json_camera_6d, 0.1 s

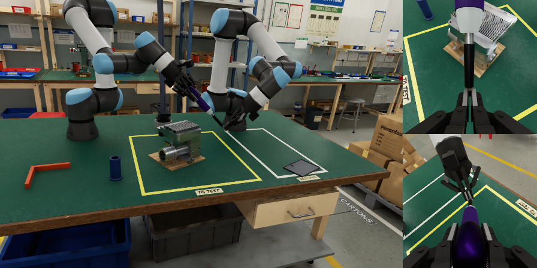R -30 -158 1081, 68 71 19, -35 54 -77, 34. L 112 -36 1111, -68 65 33, 11 -35 93, 3. Camera 544, 7 -93 -36
{"right": {"position": [-0.030, -0.158, 1.081], "rotation": [0.645, -0.454, -0.615, -0.348, 0.541, -0.765], "gripper": 0.034}, "left": {"position": [0.112, -0.036, 1.111], "rotation": [-0.724, -0.669, -0.171, 0.106, -0.353, 0.930], "gripper": 0.003}}

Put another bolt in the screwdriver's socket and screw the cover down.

{"right": {"position": [-0.026, -0.154, 1.082], "rotation": [0.640, -0.459, -0.616, -0.346, 0.544, -0.765], "gripper": 0.001}, "left": {"position": [0.110, -0.037, 1.111], "rotation": [-0.719, -0.673, -0.174, 0.105, -0.353, 0.930], "gripper": 0.000}}
